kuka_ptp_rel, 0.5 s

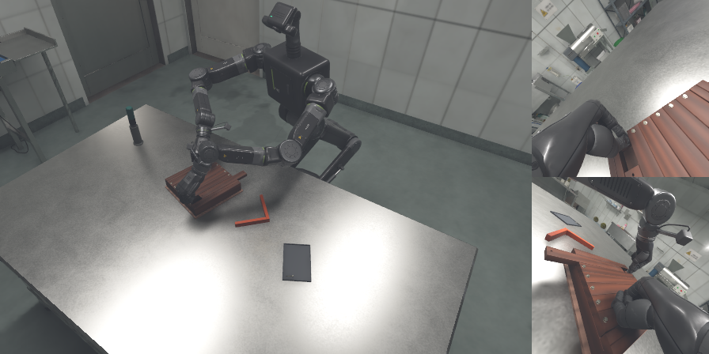R joints 82 24 -88 91 45 -32 35, 572 75 36, 22 28 -93, 60 71 36, 0, tips 34 68 98, 21 43 63, 5 40 64, -10 38 59, -22 37 55. L joints 74 22 -47 61 35 -73 31, 720 216 56, 0 0 -100, -100 -9 0, 0, tips 17 -38 125, 18 -46 124, 6 -45 69, -10 -42 61, -22 -40 56. Torso joints 190. Base. Camera 1042 1153 1059, -43 -59 -68, -81 59 1

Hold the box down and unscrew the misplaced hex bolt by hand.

R: SET_thumb({thumb_x 0.9, thumb_y -1.0, thumb_z -0.1})
L: GRIP(1.7)
L: SET_thumb({thumb_x -9.4, thumb_y 7.4, thumb_z 1.0})
L: SET_index({index_x 6.1, index_y -7.0, index_z 1.5})
SET_base({forward 0.0, left 0.0, turn_left 0.05})
